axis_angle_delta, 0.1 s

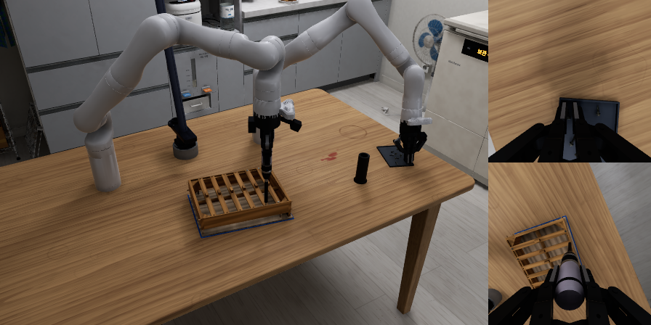R 521 64 259, -1 1 -100, 86 -50 -1, 31. L 493 720 32, 26 -9 -96, -32 -95 0, 8. Camera 1466 -515 955, -74 39 -55, 48 88 -1

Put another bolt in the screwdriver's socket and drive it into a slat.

right position: 0.0 0.0 -0.1; gripper: 2.1
left position: 0.0 0.0 -0.2; rotation: 0.80 -0.57 0.17 0.1; gripper: 0.9
